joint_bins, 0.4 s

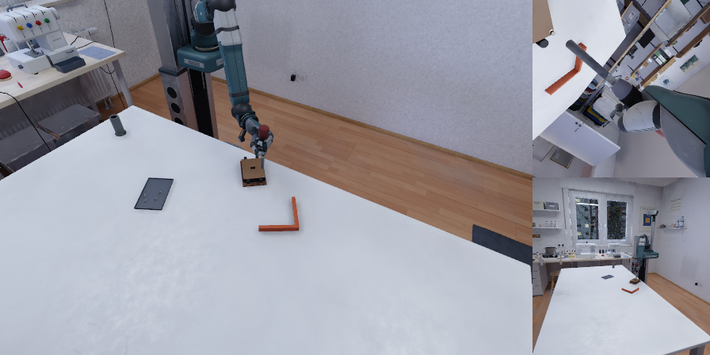R joints 40 59 97 -68 -86, 596 -487 186, 23 -97 -1, 97 23 8, 0, tips 35 65 102, 20 40 65, 5 40 63. Torso joints 641. Base. Camera 942 -1101 780, -31 63 -71, 89 46 2

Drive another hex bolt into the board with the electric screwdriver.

146 114 117 193 127 0 128 128 128 128 128 128 128 128 128 128 128 128 128
